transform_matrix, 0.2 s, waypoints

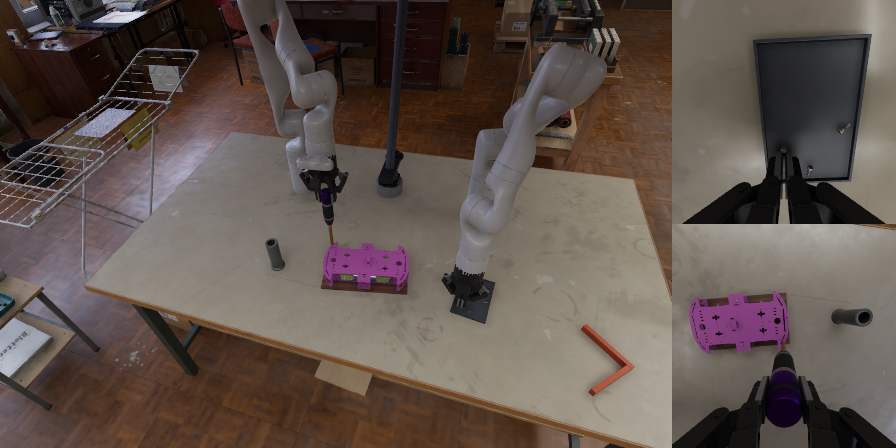R 375 -98 1023, 0 -1 -100, 11 -99 1, 31. L 458 313 789, 7 -1 -100, 17 98 0, 2. Camera 1136 250 1712, -66 -28 -69, -32 94 -8
right matrix: 0.994 0.111 0.003 0.375 0.111 -0.994 -0.010 -0.098 0.002 0.010 -1.000 1.023; gripper: 0.031
left matrix: -0.982 0.174 0.072 0.458 0.173 0.985 -0.012 0.313 -0.073 0.001 -0.997 0.789; gripper: 0.002

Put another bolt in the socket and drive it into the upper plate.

right matrix: 0.994 0.111 0.005 0.375 0.111 -0.994 -0.010 -0.098 0.004 0.011 -1.000 1.024; gripper: 0.015
left matrix: -0.982 0.173 0.072 0.458 0.173 0.985 -0.011 0.313 -0.073 0.002 -0.997 0.791; gripper: 0.001
